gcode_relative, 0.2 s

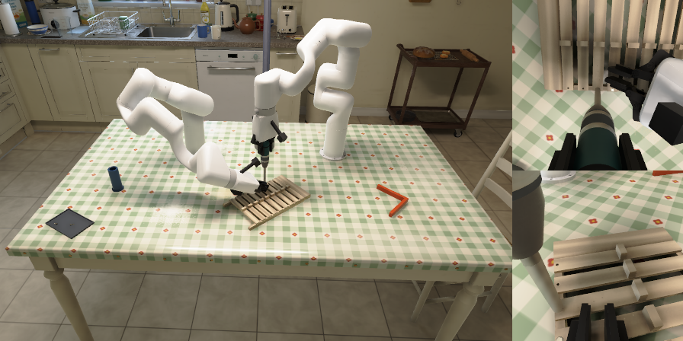R 385 -4 45, -41 76 -50, 88 47 0, 11. L 339 6 197, -1 2 -100, 68 -74 -2, 34. Camera 1507 12 891, -82 -3 -57, -4 100 1

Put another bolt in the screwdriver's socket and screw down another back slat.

T2 G91 G1 X0.0 Y0.0 Z0.0 A0.0 B0.0 C0.0 S0.3
